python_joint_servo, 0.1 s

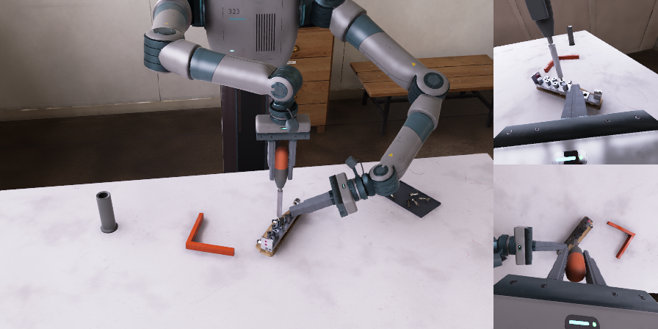R joints 96 3 -96 70 -83 87 65, 666 64 194, 0 -1 -100, 3 -100 1, 35. L joints 62 44 -88 80 -30 46 -98, 632 109 42, 2 -92 -39, -100 -2 0, 0. Torso joints 676. Base. Camera 1829 -33 1032, -82 1 -57, 1 100 -1
right.servo_j([1.668, 0.058, -1.672, 1.226, -1.451, 1.517, 1.131])
right.gripper.move(0.035)
left.servo_j([1.079, 0.770, -1.540, 1.392, -0.528, 0.811, -1.705])
left.gripper.move(0.000)
torso.move(0.676)
base.move(0.000, 0.000, 0.000)

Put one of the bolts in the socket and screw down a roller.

right.servo_j([1.667, 0.068, -1.670, 1.236, -1.448, 1.516, 1.131])
right.gripper.move(0.025)
left.servo_j([1.080, 0.768, -1.549, 1.391, -0.536, 0.806, -1.699])
